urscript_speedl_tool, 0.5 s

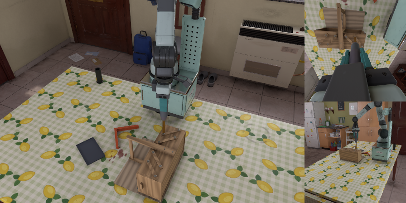R 37 642 739, 1 100 1, 16 -1 99, 32. Camera 1735, -1 64 76, 100 2 0

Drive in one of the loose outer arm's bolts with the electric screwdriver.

speedl(in_tool([0.000, -0.001, 0.000, 0.00, 0.00, 0.00]), a=5)
rq_move(206)
